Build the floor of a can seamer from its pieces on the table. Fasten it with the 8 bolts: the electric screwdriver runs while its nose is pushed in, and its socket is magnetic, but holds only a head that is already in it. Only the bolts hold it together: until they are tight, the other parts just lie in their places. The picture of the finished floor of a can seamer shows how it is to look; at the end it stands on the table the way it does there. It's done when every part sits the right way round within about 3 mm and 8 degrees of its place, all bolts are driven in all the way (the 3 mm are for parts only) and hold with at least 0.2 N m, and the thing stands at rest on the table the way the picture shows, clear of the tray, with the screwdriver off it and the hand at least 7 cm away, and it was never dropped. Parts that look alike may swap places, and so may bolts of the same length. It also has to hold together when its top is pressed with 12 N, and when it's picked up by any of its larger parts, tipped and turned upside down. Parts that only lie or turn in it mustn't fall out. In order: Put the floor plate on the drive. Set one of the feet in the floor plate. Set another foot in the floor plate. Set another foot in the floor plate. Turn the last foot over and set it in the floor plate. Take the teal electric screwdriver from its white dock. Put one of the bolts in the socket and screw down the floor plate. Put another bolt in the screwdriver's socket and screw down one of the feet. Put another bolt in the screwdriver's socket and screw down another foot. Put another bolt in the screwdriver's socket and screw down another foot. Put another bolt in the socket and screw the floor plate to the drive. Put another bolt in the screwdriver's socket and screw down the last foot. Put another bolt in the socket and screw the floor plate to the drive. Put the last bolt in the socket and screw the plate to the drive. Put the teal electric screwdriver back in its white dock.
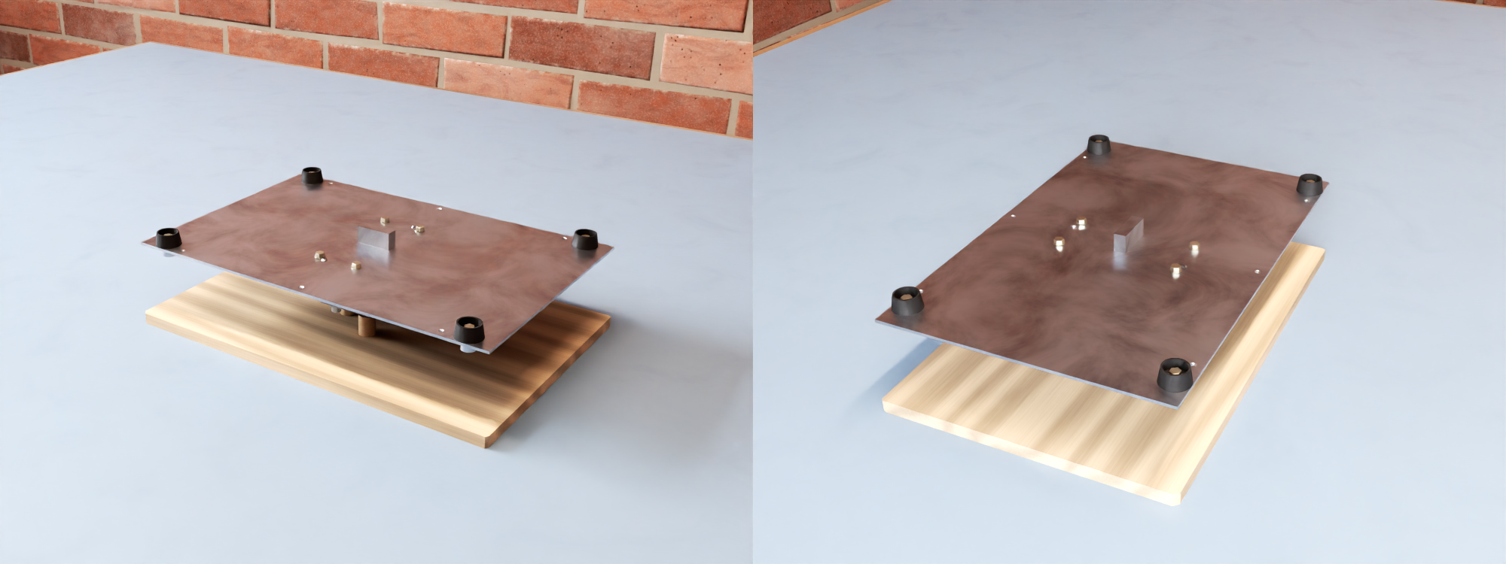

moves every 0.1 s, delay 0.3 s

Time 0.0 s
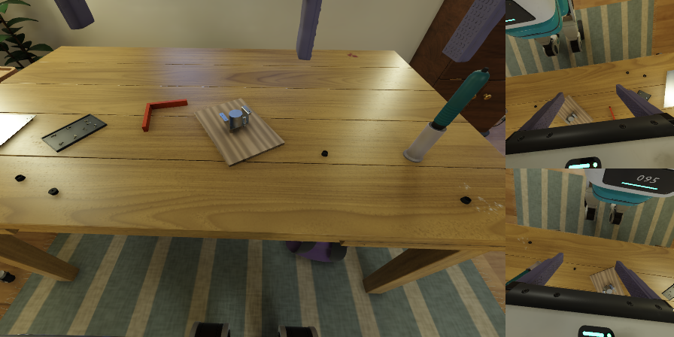C550 R526525300500600500400500503128e588492274 L440521306500600500400500504128e398477249

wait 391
R500497500 L500497500
R500492500e500492500 L500492500e500492500
R500486500e501485500 L500486500e499484500
R500481500e501480500 L500481500e499479500
R500477500e500476500 L500477500e500476500
R500473500e500472500 L500473500e500472500
R500469500e501468501 L500469500e499468500
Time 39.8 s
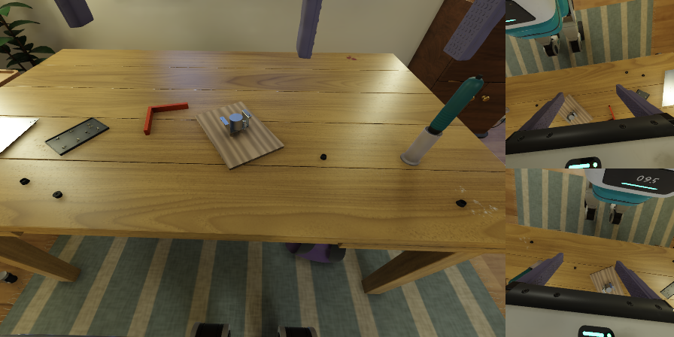C550 R526525300500600500400500503128e588493274 L439521306500600500400500504128e398478249

R500466500e502465502 L500466500e498464501
R500465500e503462503 L500465500e495459501
R500465500e505459505 L500465500e494454501
R500465500e507458509 L500466501e494449500
R500467500e508459513 L501467501e494445499
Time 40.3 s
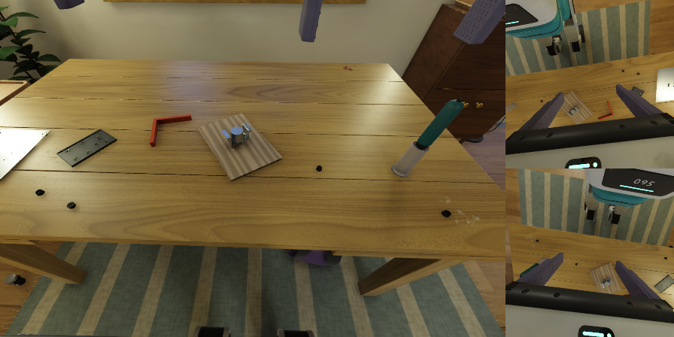C550 R526520300499600500400499503128e586489272 L439516306500600501400500504128e399476249

R500469500e510460516 L501469501e494442498
R500472500e511462519 L501472501e494440497
R500476500e512466521 L501477502e493442497
R500481500e512471522 L501482502e493445497
R500487500e512476522 L501487502e493451497
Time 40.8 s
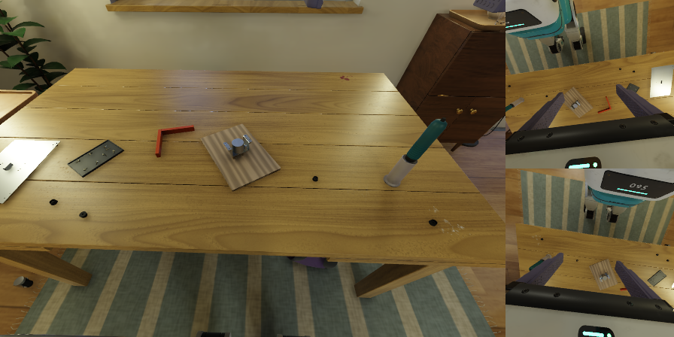C550 R526515300499600500400499503128e585487269 L439511306501600502400501504128e399478250

R500493500e511483520 L501492501e494460497
Re510489516 Le494470498
Re507492511 Le494480499
hold
hold
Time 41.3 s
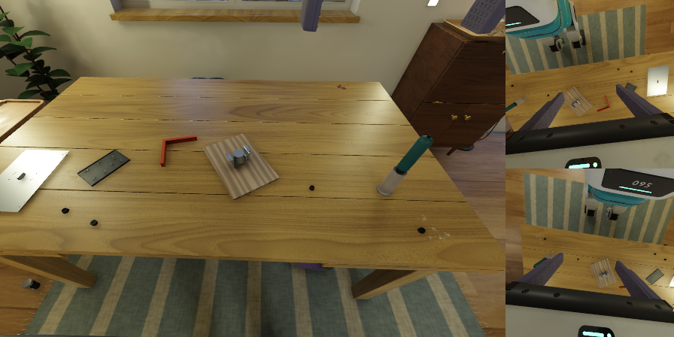C550 R526521300500600500400500503128e586490272 L439516306500600501400500504128e399478249

R500499500
hold
hold
hold
hold
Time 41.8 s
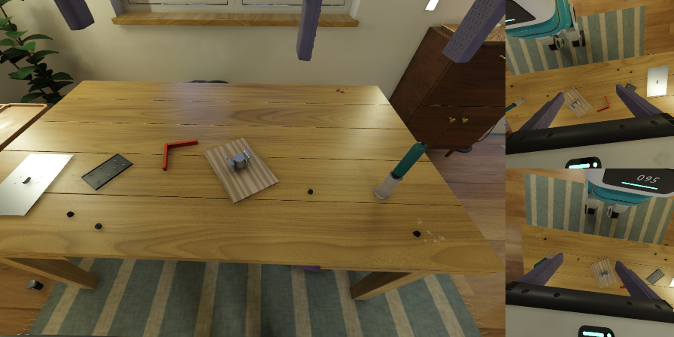C550 R526525300500600500400500503128e588492274 L439521306500600500400500504128e398477249

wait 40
B500500501
R498500501 L498500499 B498500507
R495500502500498500500 L495500497500498500500 B496500516
R490500502500497500500 L490500494500497500500 B493500526
R487500503500496500500 L486500492500496500500 B490500536
R486500503500496500500 L485500490500496500500 B487499545
R486500503500496500500 L486500490500496500500 B485499553
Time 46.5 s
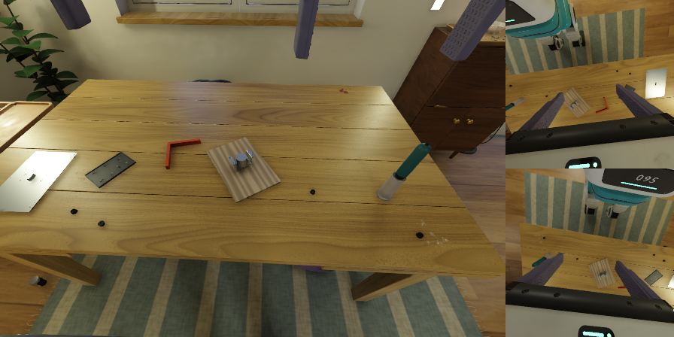C550 R524525300500600500400500501128e585492276 L438521305500600500400500503128e396478246

R488499502501496500500 L488499491500496500500 B484499560
R489500502501496500500 L489500491500496500500 B483499566
R489500502500497500500 L489500492500497500500 B481499571
R491500501500498500500 L491499493500498500500 B479499576
R493500501500498500500 L493499494500498500500 B479498579
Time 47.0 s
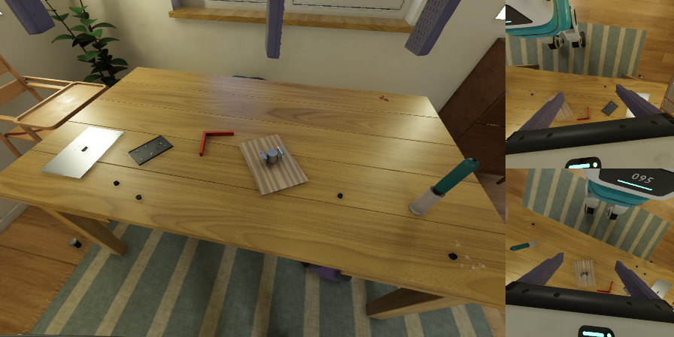C550 R518525302500600499400500495128e581492277 L432521301500600500400500496128e392479243

R495500501501498500500 L495500495500498501500 B479498580
R497500501 L498500498 B478498579
B478499578
R500500499 L500499500500500500500 B480499576
R502500499 L502500501 B481499573
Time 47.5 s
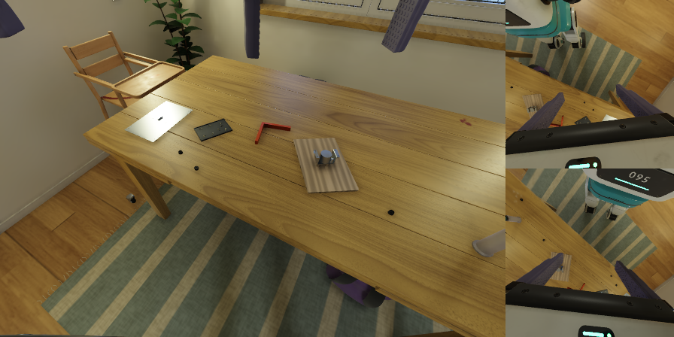C550 R513525303500600500401500490128e574491280 L427521298500600500400500491128e388481235

R505500500500501500500 L505500504500501500500 B482499567
R508500499500502500500 L507500505500502500500 B483499561
R509500498500503500500 L508500505500503500500 B485499554
R510500499500503501500 L510500507500503500500 B488499546
R512500499500503501500 L511500508500503500500 B490499538
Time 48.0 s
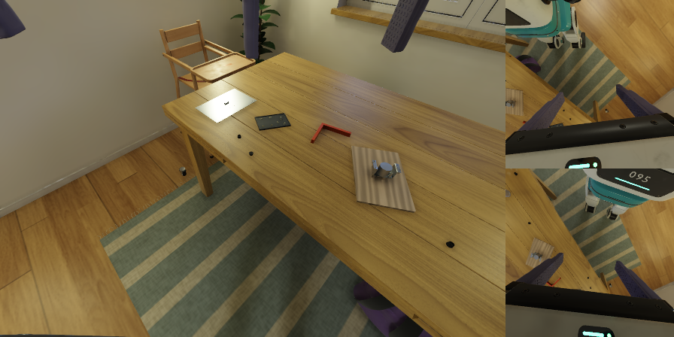C550 R514525303500600500400500491128e576492279 L428521299500600500400500492128e389481237

R513501498499504500500e511499495 L513500509500504501500 B493500528
R513500497499504500500 L513500509500504501500 B495500518
R513500497500504500500 L513500510500504500500 B498500508
R514500496500504500500 L514500510500504500500 B504500502
R512500497500504500500 L513500508500503500500 B514500500
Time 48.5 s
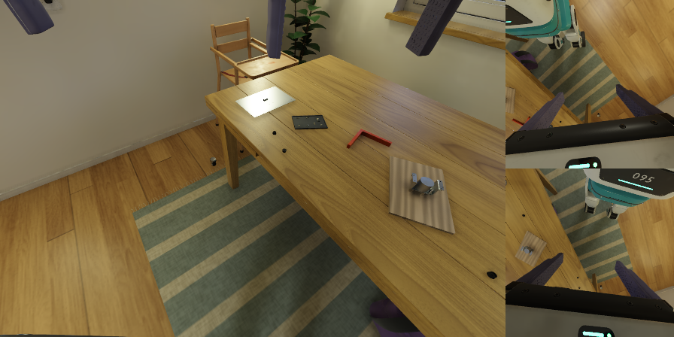C550 R520525302500600500400500497128e583492277 L434521303499600500400499498128e394478244

R507501500 L508501506500502500500 B526500500
R503501502 L503501505 B537500500
B547500500
B555500499
B560500499
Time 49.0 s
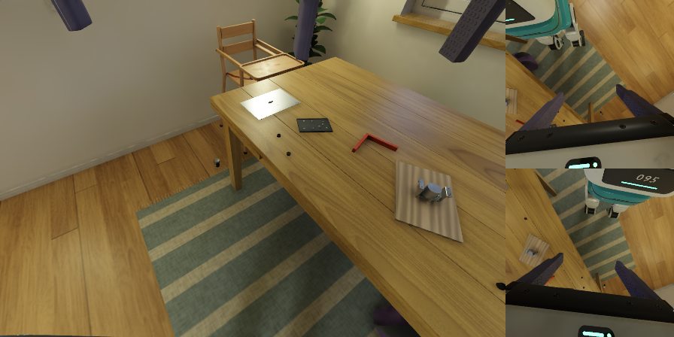C550 R526525300500600500400500503128e588493277 L439521306499600501400499504128e398477251

B564500500
B565500500
B564500500
B561500499
B555500499
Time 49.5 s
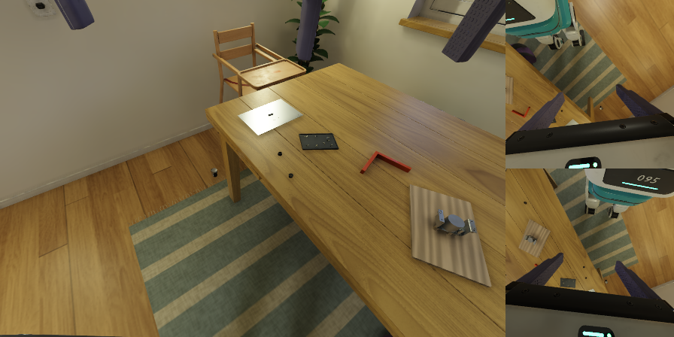C550 R526525300500600500400500503128e588493275 L439521306499600501400499504128e398477248

B548500500
L500500498500501500500 B539500500
B529500500
B518500500
B507500499
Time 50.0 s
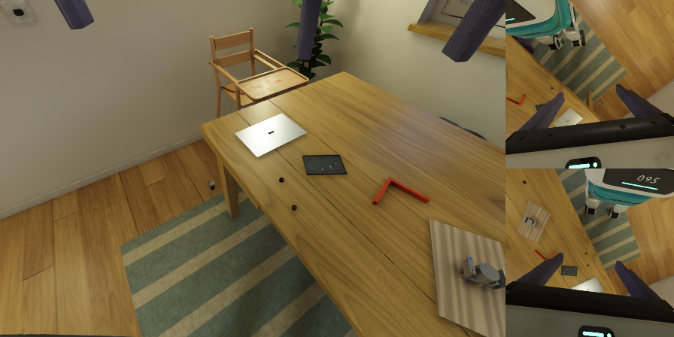C550 R526525300500600500400500503128e588493274 L439521306499600500400499504128e398477248

R501499497500501500500 L501499499 B501500495
R503499497500502500500 L504499501500501500500e500503506 B500500489
R507500498500502500500 L508500504500502500500e500505511 B502500481
R510501499500503500500 L510501507500503500500e501506514 B503500472
R511501497500503500500e510498492 L512500507500503500500e501506517 B504500465
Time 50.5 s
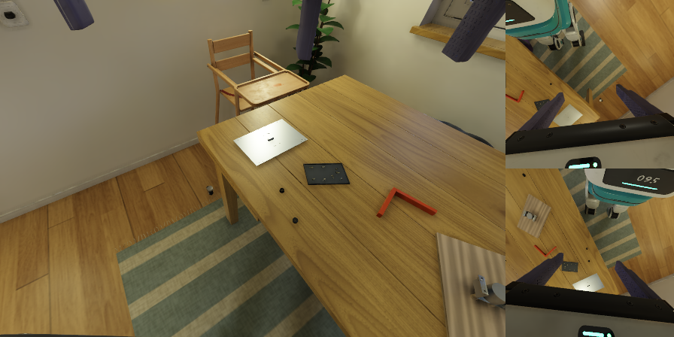C550 R526525300500600499400500503128e588493275 L440521306500600500400500505128e398477249

R511500495500503500500 L512500506500503500500e501507519 B505500458
R510499495500503500500 L511500505500503500500e501508519 B506500451
R510500497500504500500 L511501506500503500500e501510519 B506500445
R509500497500503500500 L511500506500503500500e502512520 B506500440
R508500496500502500500 L510500504500503500500e502513521 B507499435
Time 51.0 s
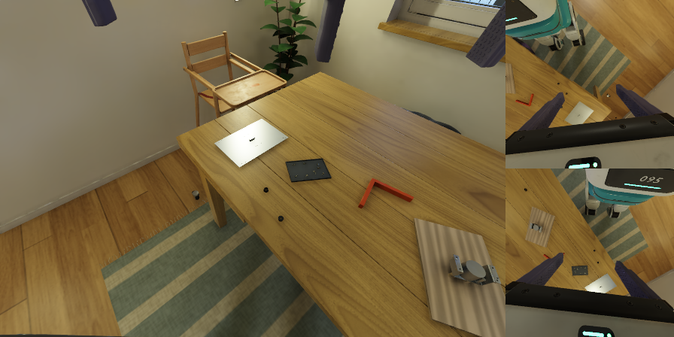C550 R531525298500600500400500508128e592493272 L445521309499600500400499510128e399480257

R508500496500503500500e507499493 L502507506498500502500e501516523 B507499430
R508500497 L494516509496497504500 B507499426
R506500497500502500500 L494516507496497503500e500510511 B508500422
R504499497 L497510503 B509500420
R503500498500501500500 L498507502499500501500 B508499419
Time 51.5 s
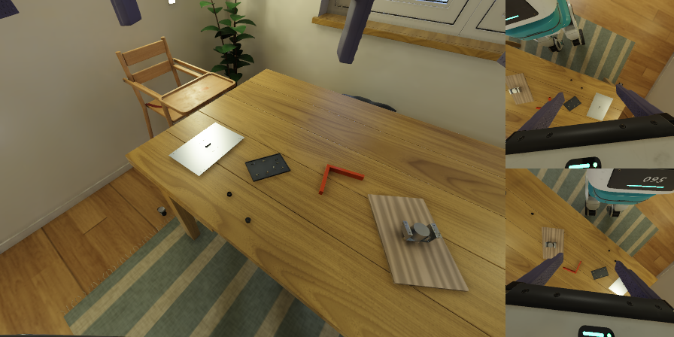C550 R535525296500600500401500515128e596493269 L449522312498600499401498514128e400487268

R503500498500501500500 L499506502 B508499418
R503500498 L500504501500500501500 B508499417
B509500417
B509500419
R499500501 L500498499 B508500422
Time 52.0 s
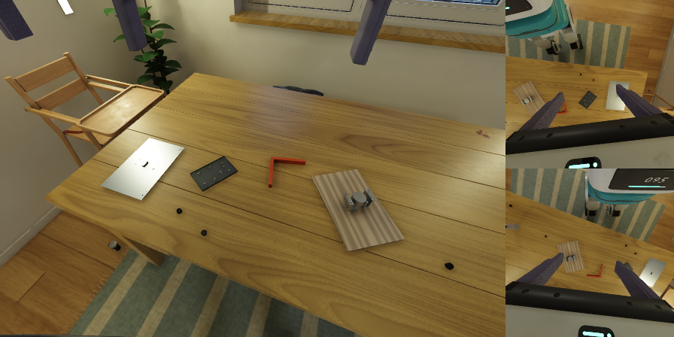C550 R538525295500600500401500517128e598493267 L447528315495600494401495511128e400490272

R498500501 L501496498501500499500 B508499424
R498500501500499500500 L502494497 B507499427
R497500502 L502493498501500499500 B507499432
R495500502500498500500 L502491497502501498500 B507500437
R493499502 L507483493504504496500 B506500442
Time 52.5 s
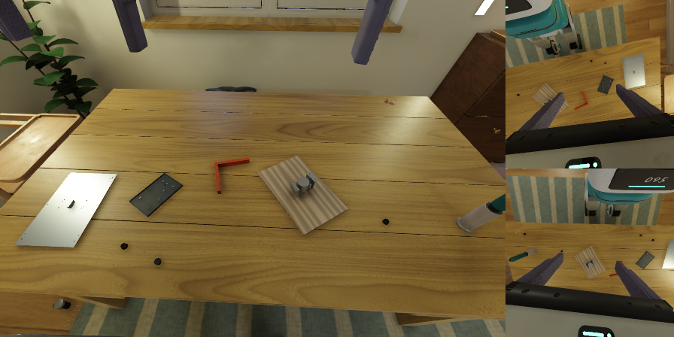C550 R538525295500600500401500517128e600493265 L447527314495600495401495511128e401489274

R492499503500498500500 L506484491504503496500e498487482 B505500447
R493500503500497500500 L499492492502500498500e498483477 B505500454
R493500503500497500500 L492499495501498499500e498486477 B504500461
R491500504500497499500 L489501496500497499500e498489479 B503500468
R490500504500497499500 L488500494500496500500e498490480 B502500476
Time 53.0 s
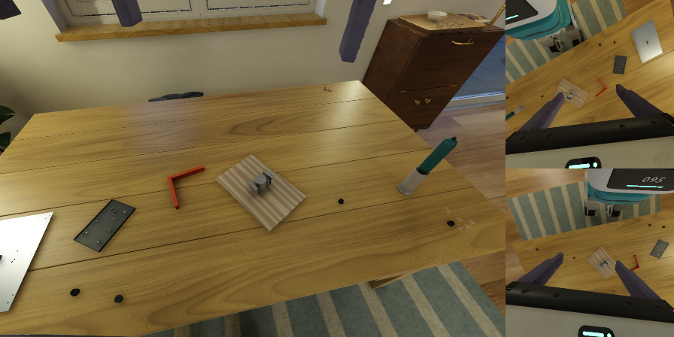C550 R534525297499600500401499513128e596493268 L449521311499600500401499514128e400484266

R490500503500497500500 L488499494500496500500e498491481 B502500484
R490500504500497500500 L488500494500497500500e498493483 B501500491
R489500505500496500500 L489501494500497500500
R490500503500497500500e492502507 L490500494500497500500e497497488
R493500502500498500500 L492499496500498500500
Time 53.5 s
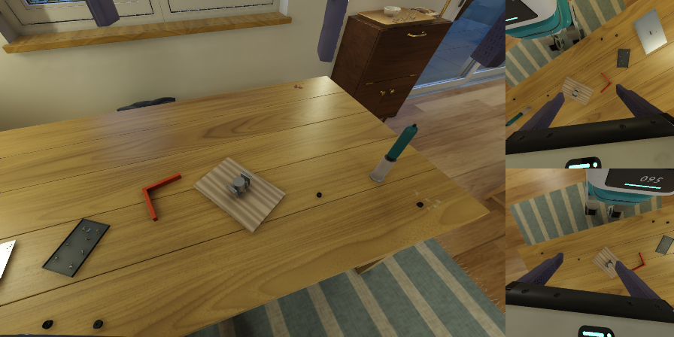C550 R530525299500600500400500508128e591492272 L443521309500600500400500508128e398479254

R497500501 L496500498e503494490
hold
hold
hold
hold
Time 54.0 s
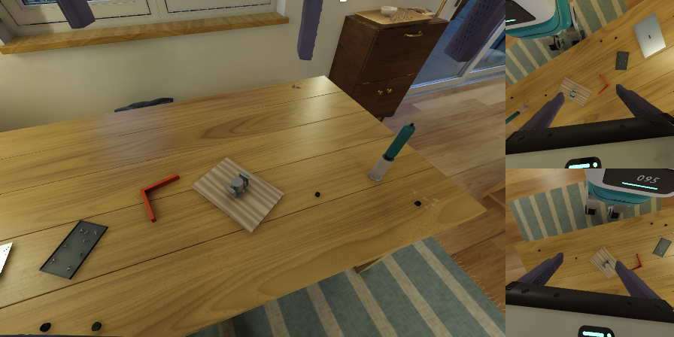C550 R526525300500600499400500504128e588492274 L440521306500600500400500505128e398477249

hold
R500500500
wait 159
L499501501
L499502503501501500500
L498503505502503500500
L497504506502504501500e500499498
L495506508503505501500
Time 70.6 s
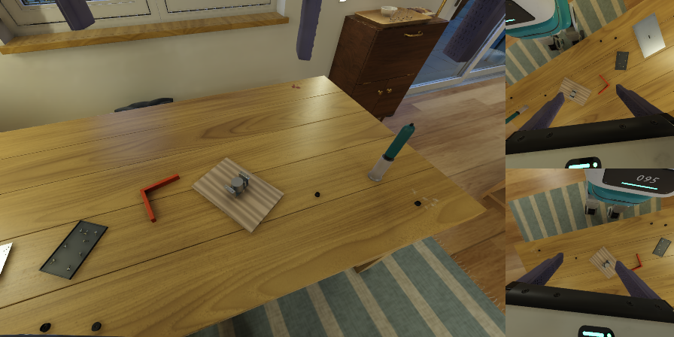C550 R526525300500600499400500504128e588492274 L439521307500600500400500505128e398477249

L494507510503506501500e500499496
L493508512504507501500
L492509514505508502500e500499496
L490510515505509503500e500498495
L488511516505511504500e499499495
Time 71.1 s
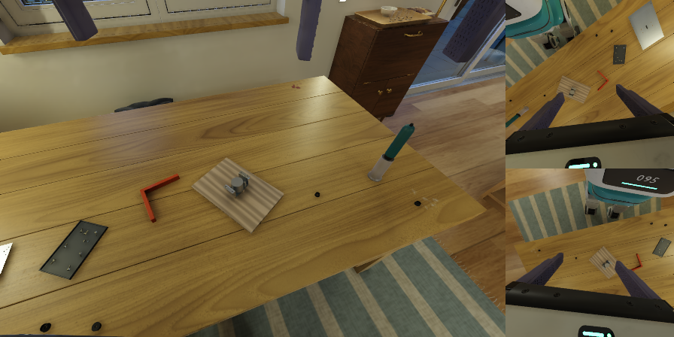C550 R526525300500600499400500504128e588492274 L437524311499600505401498513128e397477248

L486512517506512504500e498500495
L484512519506513505500e498500494
L483512519507515505500e498499494
L481513519507516507500e497499493
L479514519507517508500e497500493
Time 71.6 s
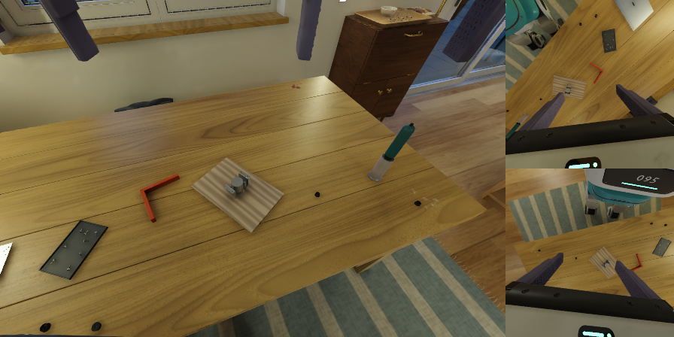C550 R526525300500600499400500504128e588492274 L431530319495599514405491531128e397477246

L477515520506519509500e498500493
L476515519506521510500e498500493
L475514518506522511500e497500492
L474515517506523512500e497500492
L473515516505524514500e497500492
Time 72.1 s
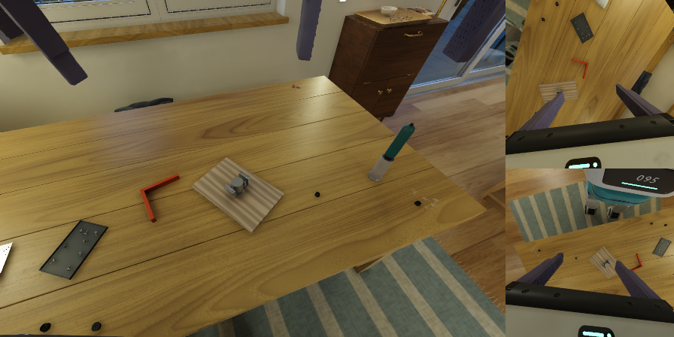C550 R526525300500600499400500504128e588492274 L421537330489595528422474557128e395477243

L473515514505525515500e497500491
L474516512504526516500e497500490
L475516509503528517500e497500490
L477517507503529518500e497500490
L478517505503530519500e497501490
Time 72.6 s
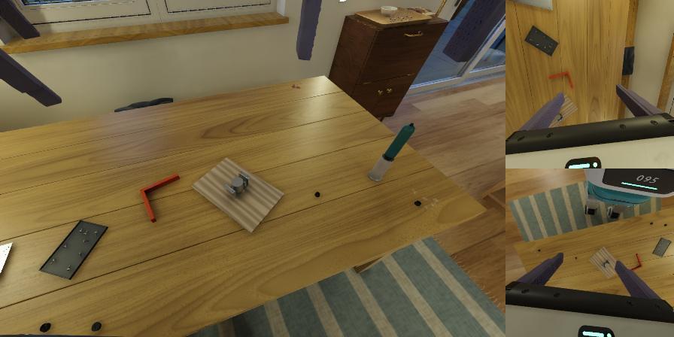C550 R526525300500600499400500504128e588492274 L405546340483587545469451582128e393477238

L481518502502531519500e497501490
L484519499502531520500e497501490
L488519497502532520500e497502490
L492520494502533520500e497502490
L496520491502533520500e497502489
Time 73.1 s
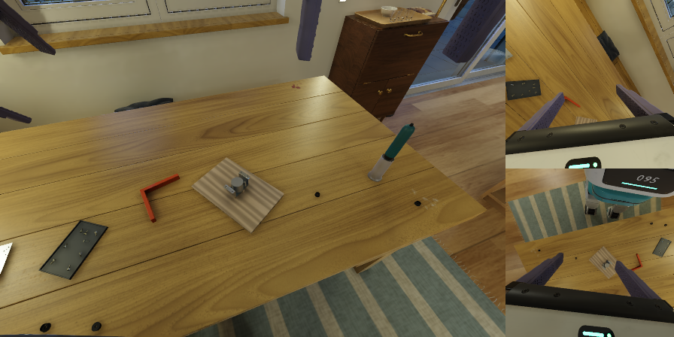C550 R526525300500600499400500504128e588492274 L395555342483580558528447580128e391478233

L500520488503533521500e497502489
L505519485505534521500e496503488
L510516483507534520500e496503487
L514513482509535520500e495505486
L518506482514536519500e492508483
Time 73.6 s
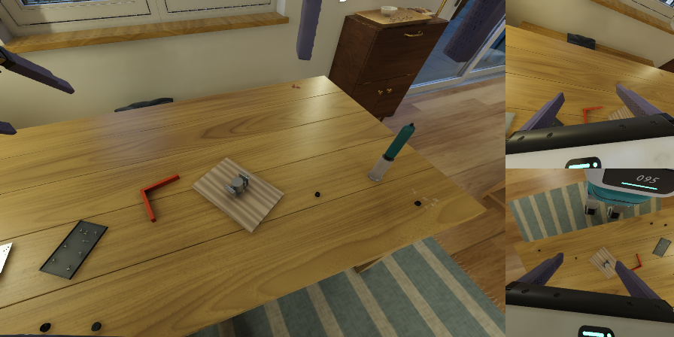C550 R526525300500600499400500504128e588492274 L391566338494572569585467541128e389479227

L519495484519534516500e490511480
L513484488521527511500
L507480492518520504500e487515481
L499480495513514499500e486518483
L493484495508511496500e486519485
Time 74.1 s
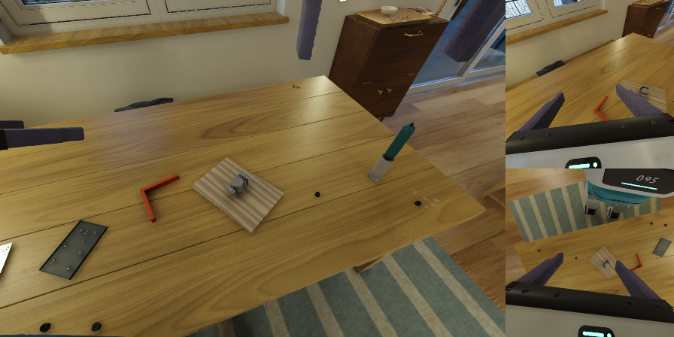C550 R526525300500600499400500504128e588492274 L399570329520556581597501475128e385483218

L488490493503508494500e487519487
L485497491499506494500e488520488
L483504489496505495500e488520489
L481510487493505496500e488520491
L479516485491504497500e489520493
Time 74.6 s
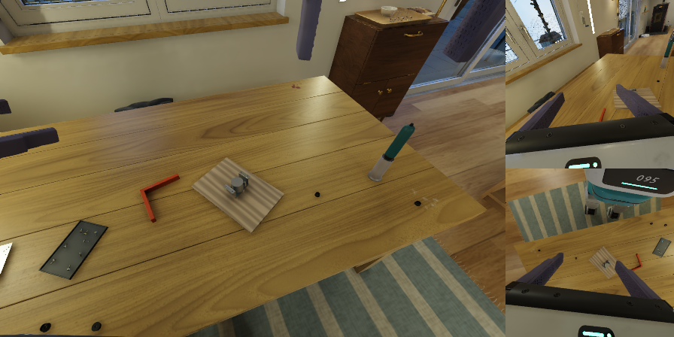C550 R526525300500600499400500504128e588492274 L398561324543537582587508451128e378493209

L477522484488502498500e490520494
L476527482486500499500e491519495
L474530481485499499500e491518497
L472533480483498500500e492518499
L470535479482497501500e492518500
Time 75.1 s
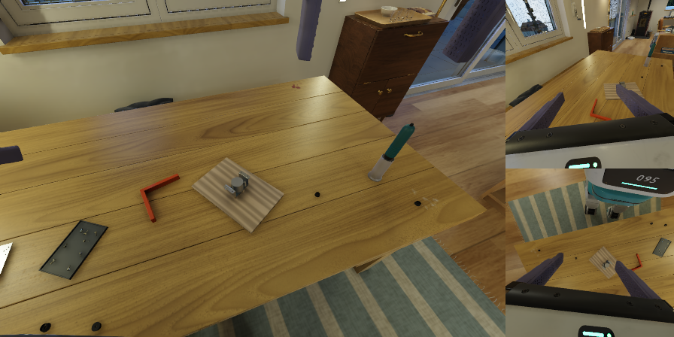C550 R526525300500600499400500504128e588492274 L387568317552544573583494444128e372504204

L468536478482495502500e493517500
L466535477481493503500e494515501
L466535476481492503500e494515502
L465533476481491504500e494514502
L465531476482490505500e495513503
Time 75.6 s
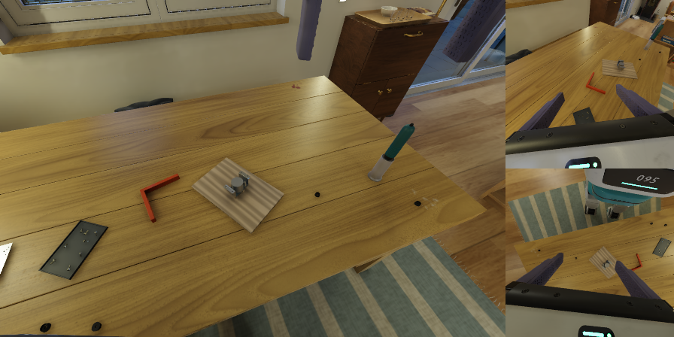C550 R526525300500600499400500504128e588492274 L369588304548567557586477455128e367516203

L465529476482489505500e496513504
L465526476483489506500e496512504
L466523477484489506500e496511504
L467521477485488506500e496510504
L469519478486488506500e497509505
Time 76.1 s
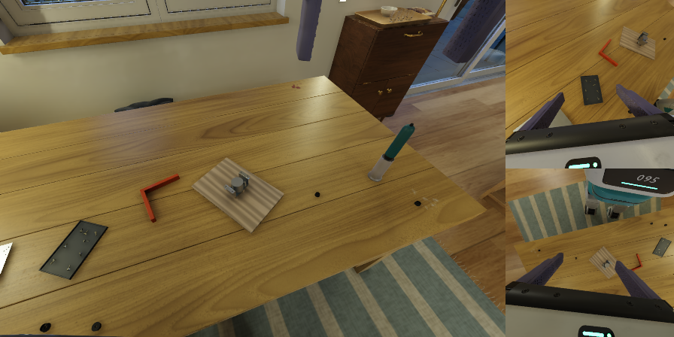C550 R526525300500600499400500504128e588492274 L352603292535585540593472478128e364522204

L471515479487489507500e498508504
L473512480488490507500
L475510482490490506500e498506504
L477509483491490506500
L480507485492491506500e498507503
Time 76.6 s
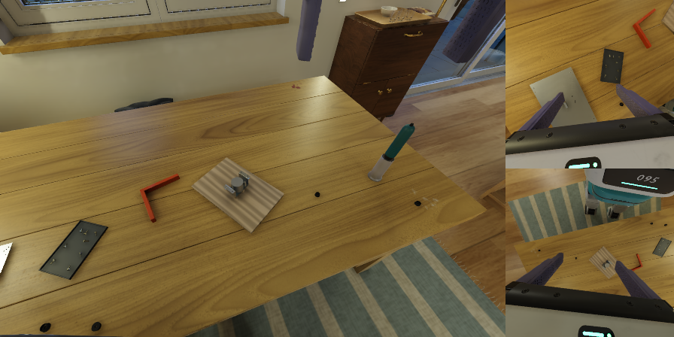C550 R526525300500600499400500504128e588492274 L333614279517597519598482508128e362528207

L482505486493493505500
L484503488494494504500e499505503
L487502490495494504500
L490502493496495503500
L493502495497497503500
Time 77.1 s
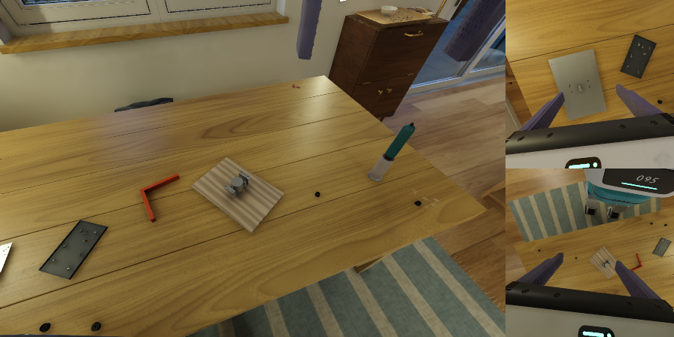C550 R526525300500600499400500504128e588492274 L322618271506600507597493525128e361530209

L495501496498498502500e499503499
Re501499500
Le500501500
hold
hold
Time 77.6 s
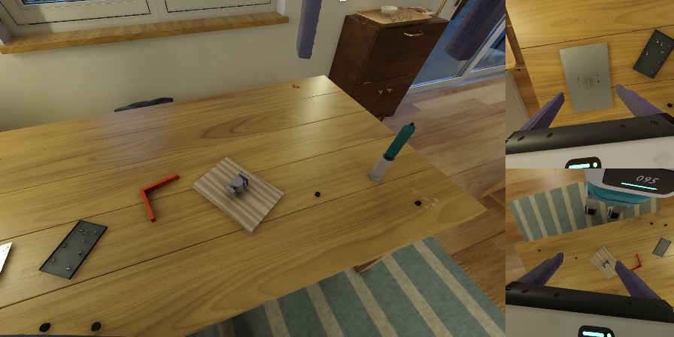C550 R526525300500600499400500503128e588492274 L317620267500600500594500533128e361532210

hold
hold
hold
hold
hold
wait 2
